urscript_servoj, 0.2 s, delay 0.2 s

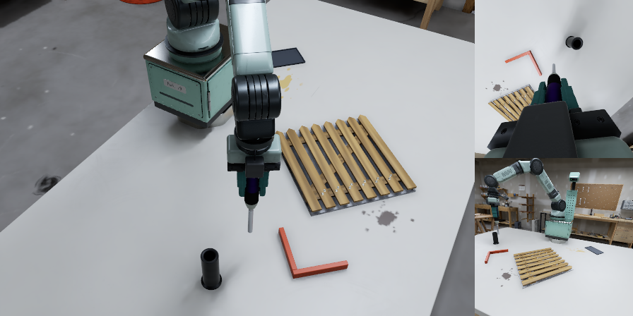R joints 33 40 -16 84 12 58 5, 404 -409 270, 0 -1 -100, -84 -54 0, 29. Camera 680 -920 958, -36 59 -72, 85 52 0
servoj([0.5716, 0.7035, -0.2820, 1.4619, 0.2114, 1.0059, 0.0946])
rq_move(176)

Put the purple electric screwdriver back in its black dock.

servoj([0.7084, 0.7711, -0.3121, 1.3111, 0.2422, 1.0899, 0.0781])
rq_move(255)
